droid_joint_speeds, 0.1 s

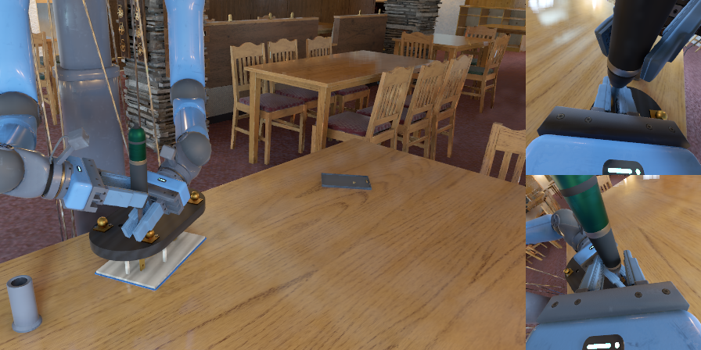R joints 15 17 80 69 -104 104, 534 -125 212, 4 93 -38, 97 -13 -19, 37. L joints -26 7 82 50 -43 126, 533 -131 135, 42 -79 -44, -86 -51 8, 14. Torso joints 724. Base. Camera 1291 -403 573, -74 55 -38, 58 81 3

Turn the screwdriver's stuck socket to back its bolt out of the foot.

[0.00, 0.00, 0.01, 0.00, 0.00, 0.00, 0.61, 0.00, 0.00, 0.01, 0.00, 0.00, 0.00, 1.00, 0.000, 0.000, 0.000, 0.00]
